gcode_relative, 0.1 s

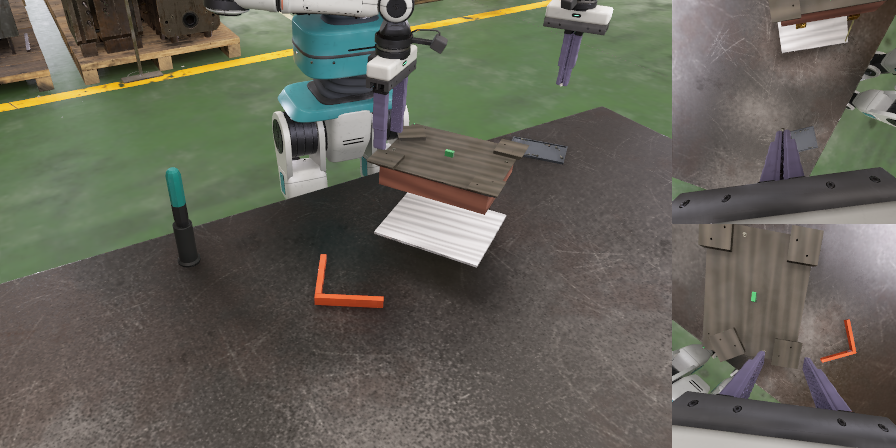R 472 -83 244, 0 0 -100, 66 -76 0, 70. L 399 390 263, 0 1 -100, -76 -65 -1, 2. Base. Camera 1434 -547 802, -76 28 -59, 34 94 0

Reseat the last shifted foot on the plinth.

T1 G91 G1 X-8.7 Y10.6 Z2.8 A0.0 B-0.1 C2.9 S80.3
T2 G91 G1 X0.0 Y0.0 Z0.0 A0.0 B0.0 C0.0 S0.1
